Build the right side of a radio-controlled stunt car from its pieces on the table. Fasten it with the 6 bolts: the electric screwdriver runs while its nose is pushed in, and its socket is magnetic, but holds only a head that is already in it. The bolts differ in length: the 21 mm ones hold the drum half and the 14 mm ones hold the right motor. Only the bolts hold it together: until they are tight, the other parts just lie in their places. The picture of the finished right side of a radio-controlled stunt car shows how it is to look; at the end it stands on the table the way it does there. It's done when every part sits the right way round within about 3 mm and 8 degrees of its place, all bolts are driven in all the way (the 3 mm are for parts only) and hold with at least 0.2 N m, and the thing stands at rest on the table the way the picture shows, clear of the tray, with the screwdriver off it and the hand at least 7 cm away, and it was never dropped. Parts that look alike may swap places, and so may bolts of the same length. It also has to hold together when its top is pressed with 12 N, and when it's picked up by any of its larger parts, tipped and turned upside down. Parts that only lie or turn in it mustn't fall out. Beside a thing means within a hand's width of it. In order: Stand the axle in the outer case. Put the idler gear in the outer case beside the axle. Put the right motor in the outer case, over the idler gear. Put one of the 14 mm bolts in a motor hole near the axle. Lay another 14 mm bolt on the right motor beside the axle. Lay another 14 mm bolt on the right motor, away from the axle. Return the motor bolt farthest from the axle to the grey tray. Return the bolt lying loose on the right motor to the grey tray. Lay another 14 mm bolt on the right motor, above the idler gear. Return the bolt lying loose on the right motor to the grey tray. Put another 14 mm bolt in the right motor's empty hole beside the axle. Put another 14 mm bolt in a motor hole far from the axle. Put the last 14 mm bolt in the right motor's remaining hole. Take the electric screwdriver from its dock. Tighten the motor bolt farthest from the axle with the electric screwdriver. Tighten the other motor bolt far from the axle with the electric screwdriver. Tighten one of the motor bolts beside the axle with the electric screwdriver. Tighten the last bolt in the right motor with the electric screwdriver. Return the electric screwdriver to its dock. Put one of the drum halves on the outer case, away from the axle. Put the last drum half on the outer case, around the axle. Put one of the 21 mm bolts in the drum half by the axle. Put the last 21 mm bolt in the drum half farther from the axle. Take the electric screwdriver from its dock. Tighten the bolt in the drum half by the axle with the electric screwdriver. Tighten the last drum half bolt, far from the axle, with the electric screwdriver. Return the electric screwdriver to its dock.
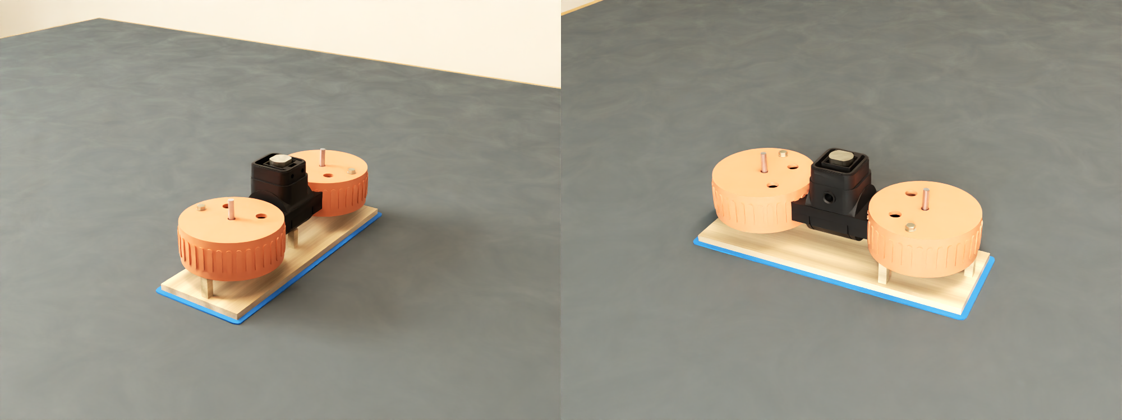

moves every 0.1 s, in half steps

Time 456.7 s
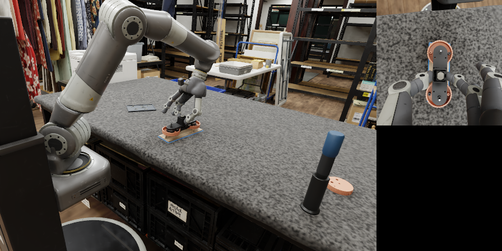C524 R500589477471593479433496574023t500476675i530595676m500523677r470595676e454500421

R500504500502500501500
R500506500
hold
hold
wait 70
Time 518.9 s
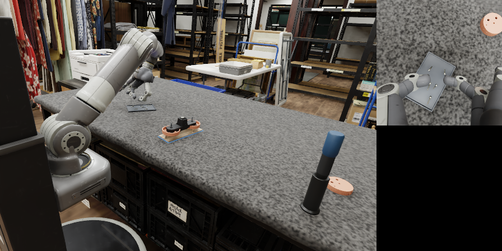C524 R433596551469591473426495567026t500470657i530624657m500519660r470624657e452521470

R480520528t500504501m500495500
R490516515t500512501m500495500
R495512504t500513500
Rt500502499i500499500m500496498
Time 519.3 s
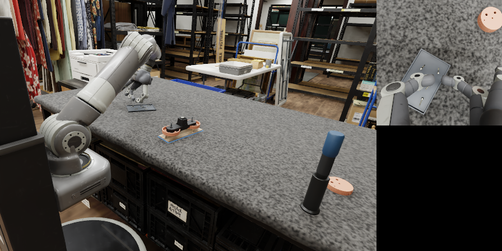C524 R431599554469591473426495567010t500480658i530624657m500514660r470624657e452523474

Rt500505496i500495504m500487493r500496504
Rt500509494i500493506m500480488r500493506
Rt500511494i500492506m500483490r500493506
R500500500t500502503i500504496m500510506r500502498
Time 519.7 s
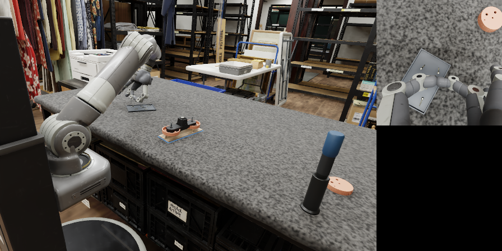C524 R431599554469591474426495567000t500484655i530617663m500503654r470618663e452523474

Rt500501503i500507494r500506495
Ri500506495
Ri500503498
hold
hold
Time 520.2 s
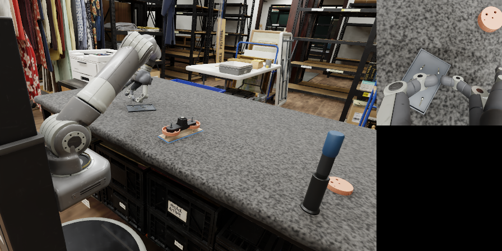C524 R431599554469591474426495567005t500485658i530625657m500513660r470625657e452523474

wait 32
R498500499
R497504496
R494508494
R491512491e509498491
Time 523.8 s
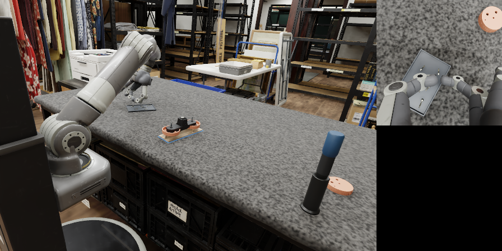C524 R430600553469591474426495567005t500485658i530625657m500513660r470625657e452523473

R490516490501500498500
R491518491
R491518491502502501500
R494514494
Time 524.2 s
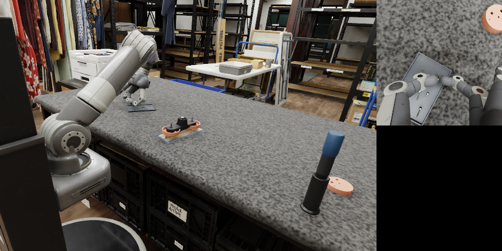C524 R428604551470592474427495568005t500485658i530625657m500513660r470625657e454522472

R497508496
R498506499
R500504500
hold
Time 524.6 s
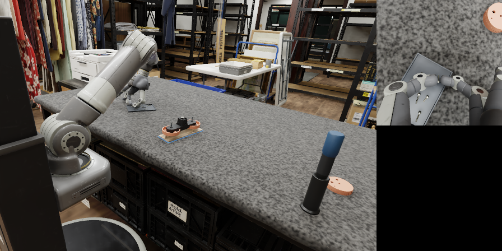C524 R428605551469592475427494568005t500485658i530625657m500513660r470625657e454522471

hold
hold
hold
hold
hold
hold
hold
hold
hold
hold
hold
hold
hold
hold
hold
hold
hold
R501500498
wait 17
Rt500503500m500498500
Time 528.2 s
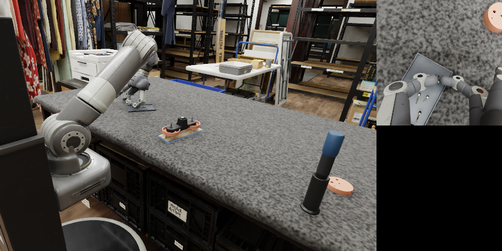C524 R428605550469592475427494568005t500485658i530625657m500513660r470625657e454522471

Rt500505500m500495500
Rt500505500
Rt500504500m500496500
Rt500501499i500499501m500497498r500499500
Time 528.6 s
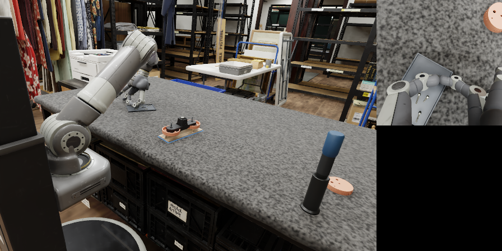C524 R428605550469592475427494568000t500489658i530625657m500509661r470625657e454522471

Rt500503498i500494505m500494497r500496503
Rt500504498i500493506m500493496r500493506
Rt500504498i500492506r500492506
Ri500492506r500492506
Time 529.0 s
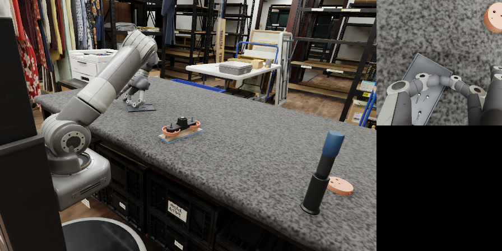C524 R428605551469592475427494568000t500489658i530617663m500508660r470618662e454522471

Ri500492506r500492506
R503500499t500505497i500492505m500491495r500492506
R503498499t500508495i500492505m500486492
R504494502t500509494i500492505m500485491r500492505
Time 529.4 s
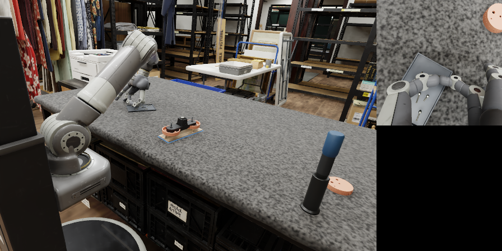C524 R428605551469592475427493568000t500489658i530607670m500508660r470614666e454522471

R508486507i500492505r500492505
R510482510i500492505r500492505
R510480510i500494503r500492505
R509480509498500499500r500492505
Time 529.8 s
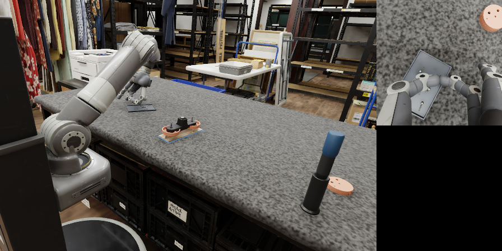C524 R431601553469592475427494568000t500489658i530598675m500508660r470604672e453522472

R509484509r500492504
R508492507i500498501
R504496502i500497501r500496502
Rr500497501
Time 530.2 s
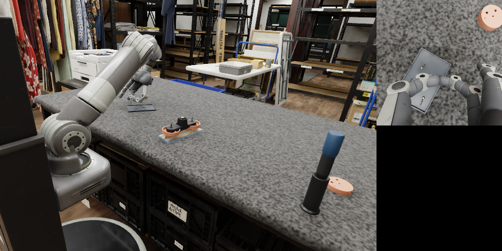C524 R432599554469592474427495568000t500489658i530595676m500508660r470597675e453523473

hold
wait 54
R504496497501502498500
R508492493502504496500
R512488486505510496500
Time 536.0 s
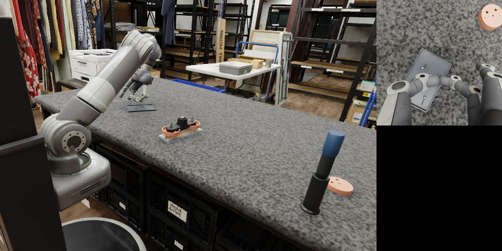C524 R433598553470592476428495569000t500489658i530594677m500508660r470595676e452522472

R520488479506516494500
R531484469508524490500
R536486463508530489500
R542486457510534485500
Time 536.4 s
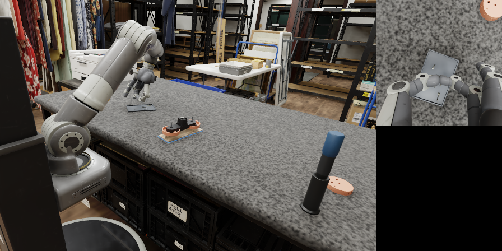C524 R439595547473595486441496580000t500489658i530594676m500508660r470595676e453512460

R546490457510536482500e483448422
R547490455510536482500
R547490455507538483500
R546490454505538482500
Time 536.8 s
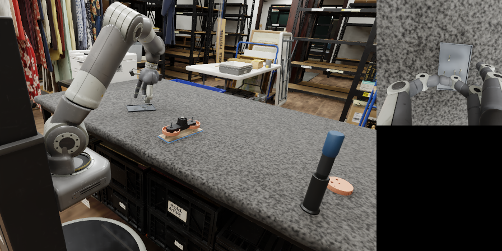C524 R449593538484599499466496594000t500489658i530594676m500508660r470595676e447501444

R548492454504536480500
R549492452503536479500
R548490451500538479500
R547490453499538481500
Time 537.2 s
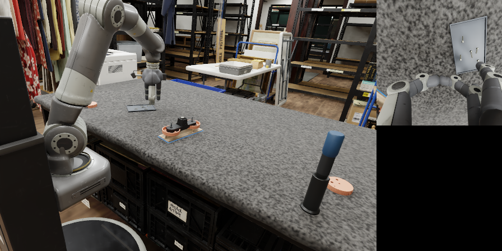C524 R460592527500600503493497600000t500489658i530594676m500508660r470595676e435494434

R545492456497536480500
R545494456495536479500
R546494457495538479500
R547492455494538481500
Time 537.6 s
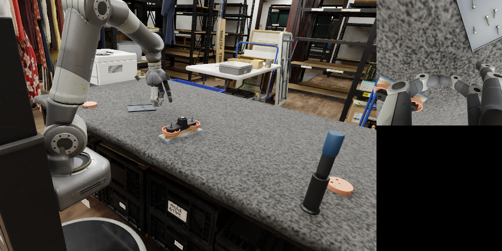C524 R471590517515599499522498597000t500489658i530594676m500508660r470595676e427491430

R547490455493536480500
R546490457490536481500
R545490459487536482500
R545490459487538482500
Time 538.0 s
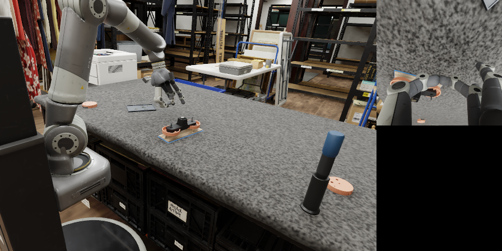C524 R482588507527595487548499587000t500489658i530594676m500508660r470595676e426491430

R546490457486538483500
R548490458485536485500
R549494461485536485500
R548496462484536487500
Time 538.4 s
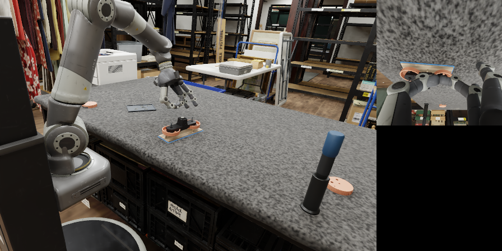C524 R492585497531590469571499570000t500489658i530594676m500508660r470595676e431493434

R544498465483534489500e545520527
R540506469484528491500
R533516473486522492500
R524522481489516494500
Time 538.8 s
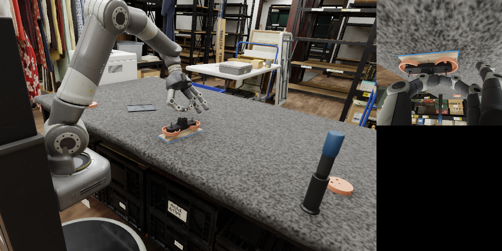C524 R501586489529584453585500552000t500489658i530594676m500508660r470595676e439497439

R516526488495512497500
R507526492496506498500
R502524496
R500516500
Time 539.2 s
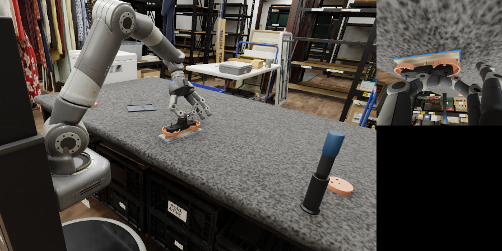C524 R503592488527581449588500547000t500489658i530594676m500508660r470595676e443499441

R500510500
hold
hold
R500500500
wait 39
R500502500
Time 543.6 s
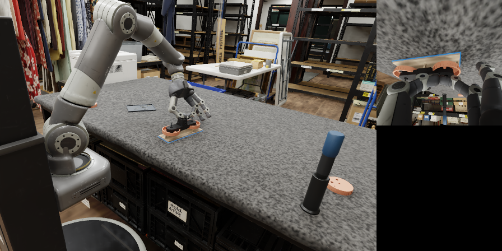C524 R503593488527582449588500548000t500489658i530594676m500508660r470595676e443499442

R502502501498500499500
R503504499496500498500
R502504496495500497500
R500504496
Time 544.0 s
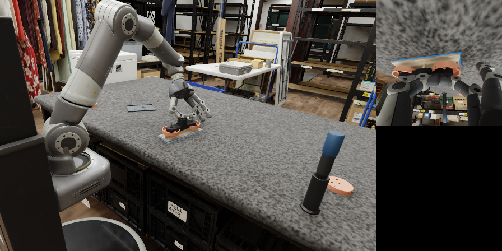C524 R503594487529580447588500548000t500489658i530594676m500508660r470595676e444500443

R501502498498500499500
R501502498498500499500
hold
hold
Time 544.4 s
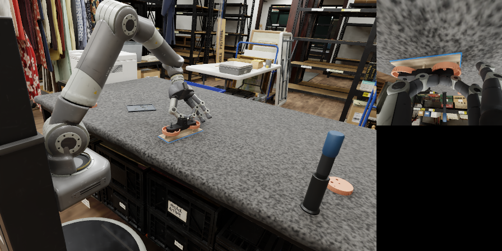C524 R503595487529579446588500548000t500489658i530594676m500508660r470595676e444500443

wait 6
R500504500
hold
hold
R500500500
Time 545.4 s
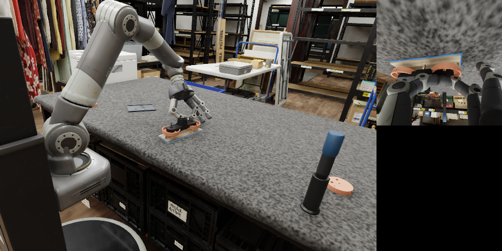C524 R503595487529579446588500548000t500489658i530594676m500508660r470595676e444500443

hold
hold
hold
hold
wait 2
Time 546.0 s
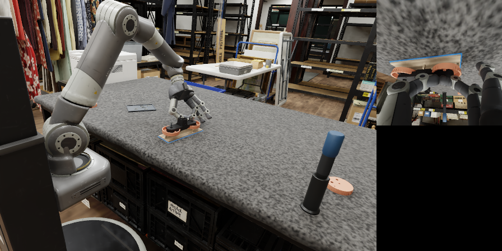C524 R503595487529579446588500548000t500489658i530594676m500508660r470595676e444500443

R500500500498500499500
R500500500496500498500
R499502502495500497500
R499502502493500496500
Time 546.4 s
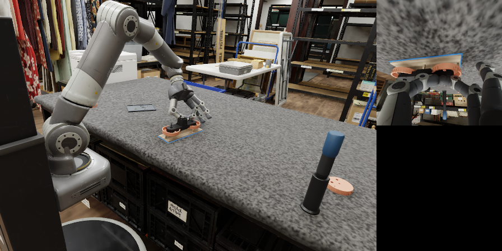C524 R503595487530577444588500548000t500489658i530594676m500508660r470595676e444501445

R499500502489500494500
R499500502489500494500
R499502502489500494500
R499502502489500494500
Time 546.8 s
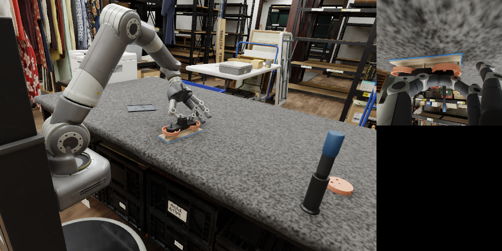C524 R503595487533571438588500547000t500489658i530594676m500507660r470595676e445503449

R499502502490502497500
R500500500492500498500
Rt500508496
R499500502498500499500
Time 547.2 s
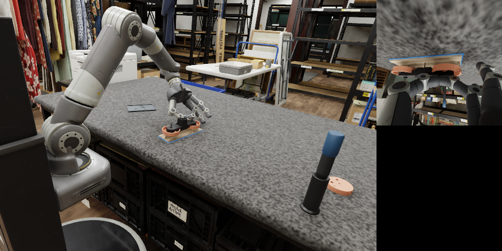C524 R503595487534568435588501547000t500491656i530594676m500505658r470595676e445504451

hold
hold
Rt500506497i500503498m500489494r500503499
Rt500501498i500515492m500496497r500514493
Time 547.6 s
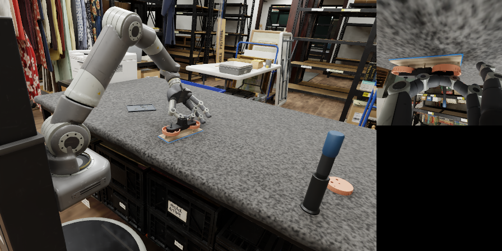C524 R503595488534567435588501547000t500491657i530596675m500505658r470597675e446504452

Rt500496501i500523486m500504501r500521488
Rt500494501i500520487m500508501r500516490
Ri500514490r500516489
Ri500508494m500504501r500512491
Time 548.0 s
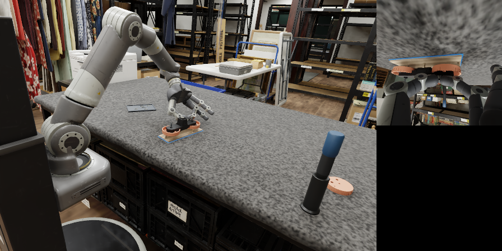C524 R503595488534567435588501547003t500486657i530619661m500512659r470619662e446504452

Ri500506496m500502501
Ri500504497m500502501
Ri500502498
hold
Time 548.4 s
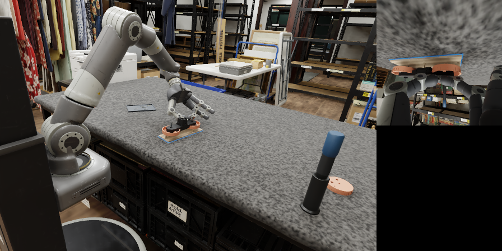C524 R503595488534567435588501547004t500485657i530622659m500513659r470623658e446504452

Ri500503498m500502502r500502498
R500498500
R500494500502500501500i500503497e501502489
R502488501507500504500
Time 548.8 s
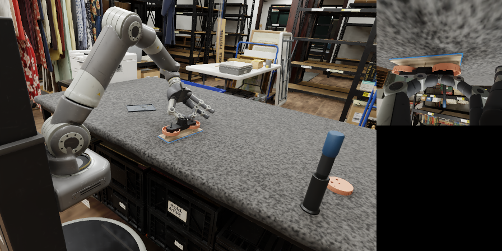C524 R503594488534568436588501547006t500485657i530625657m500514661r470623659e446504451

R502482501511500506500m500499499
R499480502512500507500
R498484499512500507500
R500488500511500506500
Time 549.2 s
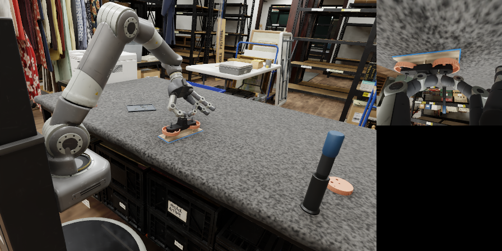C524 R503591488531575442588501548005t500485657i530625657m500513660r470623659e444502446

R499492502507500504500
hold
hold
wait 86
R500496500
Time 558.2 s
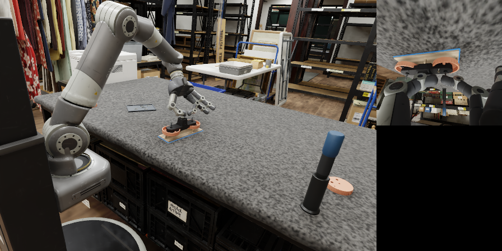C524 R503590488530577444588501548005t500485657i530625657m500513660r470623659e443501445

R499492502
R492488507504496500500
R483486514508492502500
R471486520512486507500
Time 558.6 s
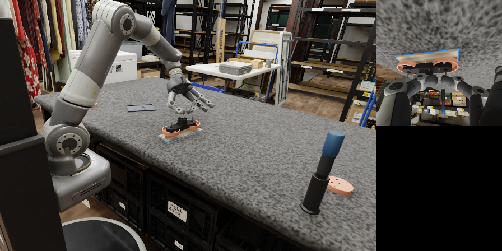C524 R501588490531579447587500550005t500485657i530625657m500513660r470623659e441500443

R460490531517478511500
R447494539522470514500
R435500549526464519500
R427504554526462523500
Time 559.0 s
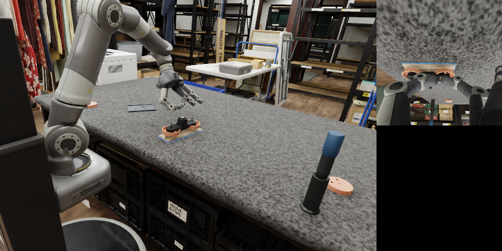C524 R490587499531589466573500568005t500485657i530625657m500513660r470623659e433495436

R427506558527460526500
R427510558527458531500
R427512558524456531500
R428514561520458534500
